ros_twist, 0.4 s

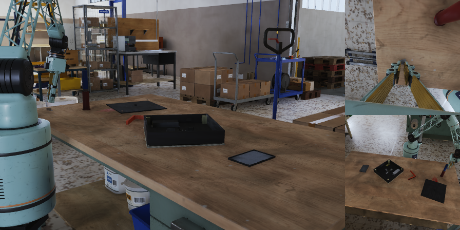R 712 217 70, -15 14 -98, -68 -74 0, 12. Base. Camera -1141 -808 419, 96 15 -22, 16 -99 0

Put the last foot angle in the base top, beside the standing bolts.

twist: {linear: {x: -0.012, y: -0.007, z: -0.012}, angular: {x: -0.10, y: -0.09, z: -0.67}}
gripper: {position: 0.012}
cmd_vel: {linear: {x: 0.000, y: 0.000}, angular: {z: 0.000}}
